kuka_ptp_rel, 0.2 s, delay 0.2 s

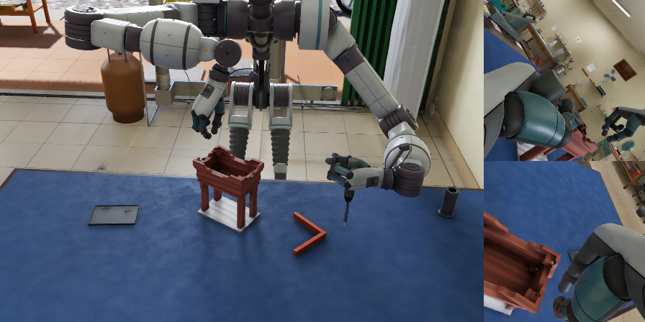R joints 130 44 -100 135 77 -105 125, 532 -133 1022, -19 1 -98, 76 -63 -15, 0, tips 23 43 151, 25 70 152, 9 54 90. L joints 42 42 -10 94 135 -73 7, 618 223 981, -51 -86 3, -86 51 -6, 0, tips 47 -80 126, 30 -53 80, 8 -50 80. Torso joints 435. Base. Camera 1868 71 1803, -83 -7 -55, -8 100 0

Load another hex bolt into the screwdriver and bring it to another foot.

R: PTP_REL {A1 2.24, A2 -2.25, A3 -3.93, A4 -0.27, A5 -0.15, A6 2.88, A7 2.95}
R: GRIP(8.4)
R: SET_thumb({thumb_x -1.5, thumb_y -13.9, thumb_z 4.7})
R: SET_index({index_x -2.4, index_y 16.1, index_z 4.9})
R: SET_middle({middle_x 0.0, middle_y -0.5, middle_z 4.7})
L: PTP_REL {A1 -0.09, A2 0.10, A3 -0.01, A4 0.32, A5 -0.01, A6 0.21, A7 0.06}
